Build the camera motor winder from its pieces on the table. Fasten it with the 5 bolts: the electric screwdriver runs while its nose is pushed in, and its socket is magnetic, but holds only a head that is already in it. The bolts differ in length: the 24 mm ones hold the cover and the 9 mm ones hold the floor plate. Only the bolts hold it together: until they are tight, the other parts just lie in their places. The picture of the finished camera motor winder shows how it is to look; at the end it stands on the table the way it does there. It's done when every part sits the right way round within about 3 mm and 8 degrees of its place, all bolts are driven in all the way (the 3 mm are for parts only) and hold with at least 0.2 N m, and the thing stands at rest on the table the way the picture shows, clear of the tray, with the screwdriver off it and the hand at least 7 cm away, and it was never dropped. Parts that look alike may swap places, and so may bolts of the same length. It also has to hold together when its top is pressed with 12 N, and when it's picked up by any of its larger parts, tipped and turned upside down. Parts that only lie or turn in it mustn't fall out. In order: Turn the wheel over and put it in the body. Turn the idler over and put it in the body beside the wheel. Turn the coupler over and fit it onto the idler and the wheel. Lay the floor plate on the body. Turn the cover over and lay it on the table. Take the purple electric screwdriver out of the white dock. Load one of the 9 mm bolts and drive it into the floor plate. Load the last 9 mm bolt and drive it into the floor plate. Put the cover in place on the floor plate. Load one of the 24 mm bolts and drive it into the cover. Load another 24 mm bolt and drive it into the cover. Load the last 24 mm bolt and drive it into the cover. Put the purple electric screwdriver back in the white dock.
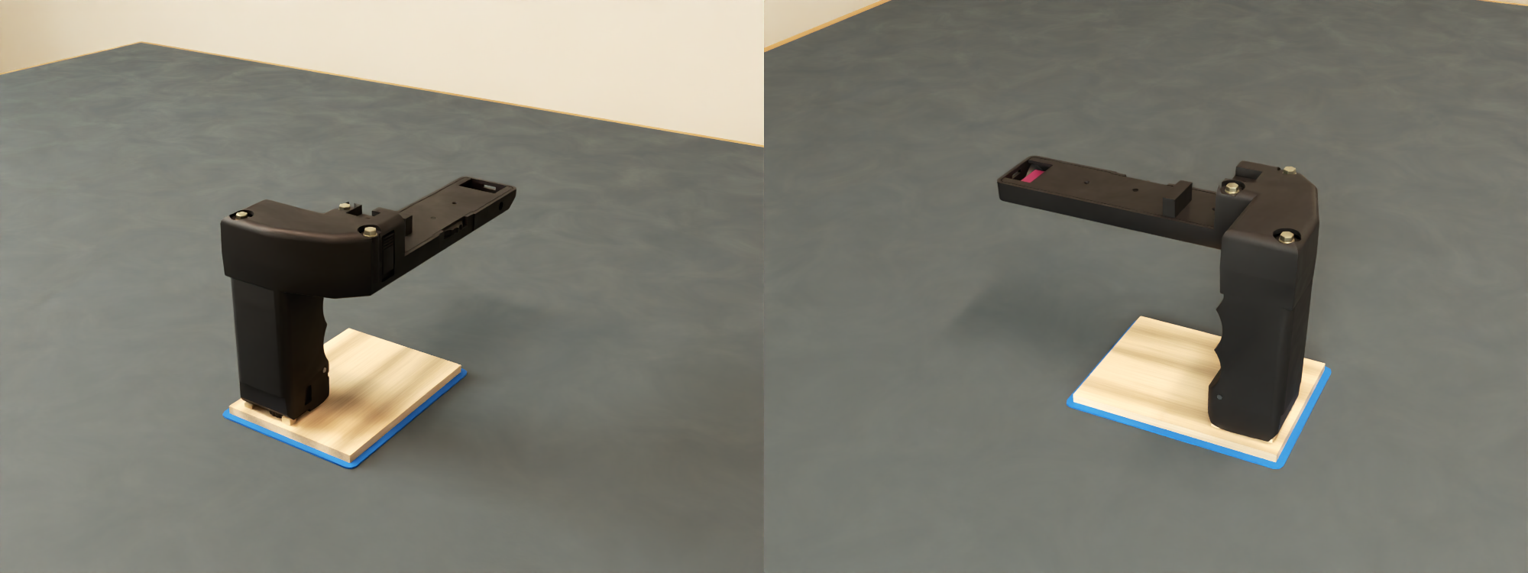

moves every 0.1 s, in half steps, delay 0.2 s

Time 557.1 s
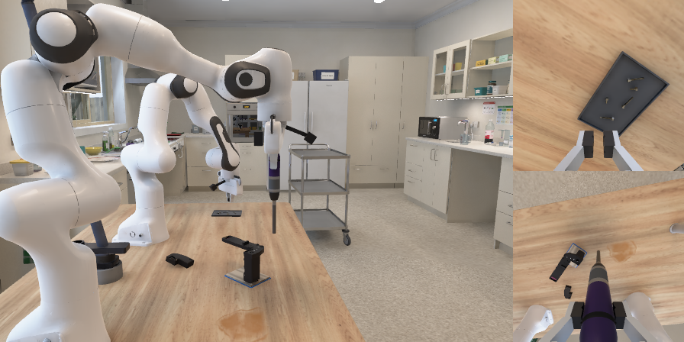C509 R512534493500600499488499401030e399465454 L466611698498600496449502586010e415473646

R500494596503516501500 L500534500
R500494577503512501500 L500518500502500499500
R501496556503508501500
R502496529502504499500
R502498511
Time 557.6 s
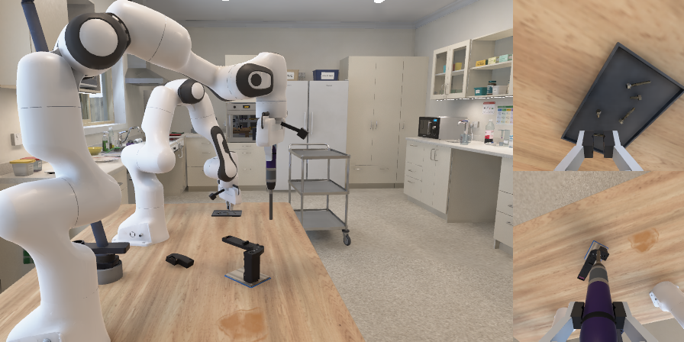C509 R511533519500600499472499404030e415465448 L466621700500600500451500587010e420479653

hold
hold
hold
hold
hold
hold
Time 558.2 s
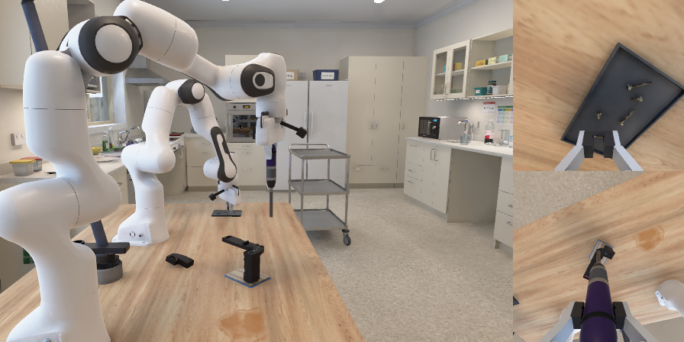C509 R511533522500600500471500404030e419466446 L465622700500600500451500587010e420479653

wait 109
L500502500
L500506500500502500500
L502514499500504500500
L503518501500504500500
L500520500500504500500
L499516503
L500514500
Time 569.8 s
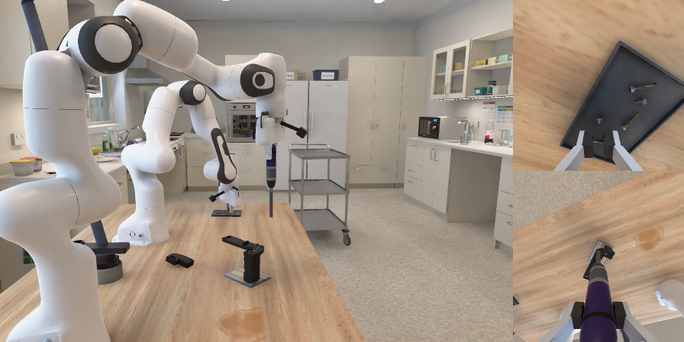C509 R511533522500600500471500404030e419466446 L466624700500600500453500588010e421480655

L500508500
L502504499
hold
hold
hold
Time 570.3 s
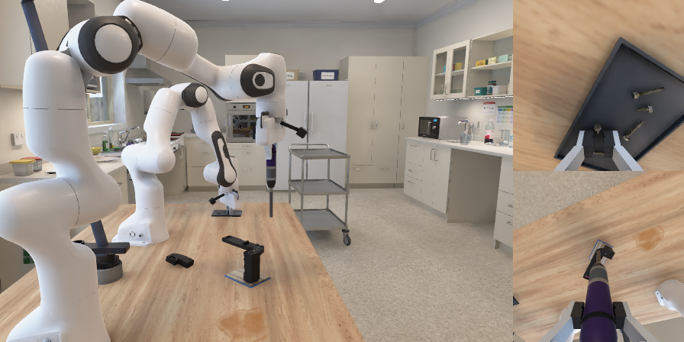C509 R511533522500600500471500404030e419466446 L466627700500600500454500589010e423482657

L499500498500500500496
hold
L500500500500500500497
hold
hold
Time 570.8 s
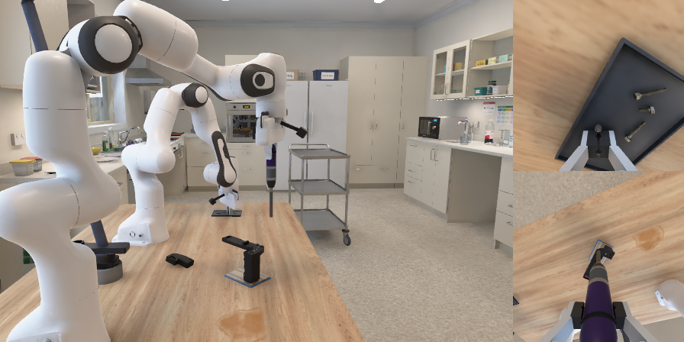C509 R511533522500600500471500404030e419466446 L466627700500600500454500589002e423482657

L500500500500500500497
hold
hold
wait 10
L500494500498498501500
L500486500496498500500
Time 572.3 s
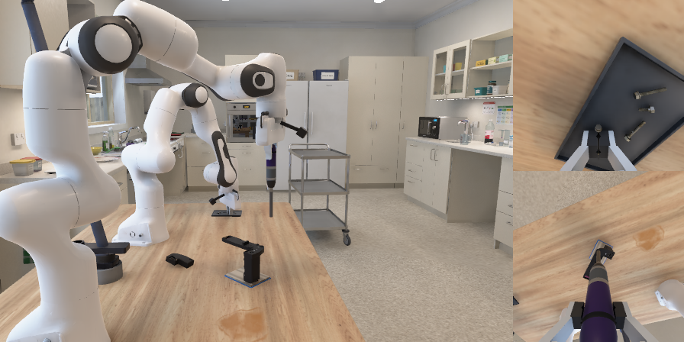C509 R511533522500600500471500404030e419466446 L466627700500600500454500589002e423482657

L499472498492496502500
L497460495485490507500
L503452482481488507500
L511456460477488509500
L520466436477488509500
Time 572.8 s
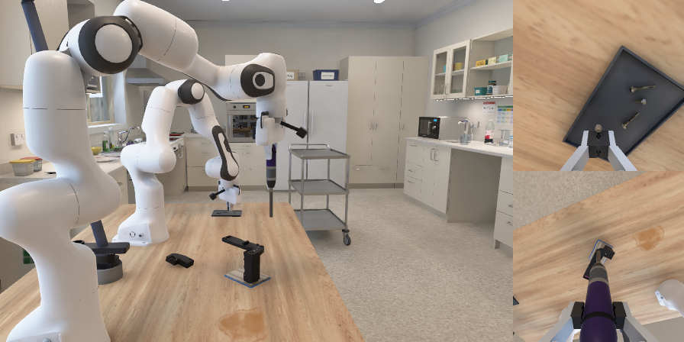C509 R511533522500600500471500404030e419466446 L465621699497600492449505586002e419479655

L526476416477488509500
L529482402477490509500
L530484397477490512500
L530484397477488512500
L529482395477488512500
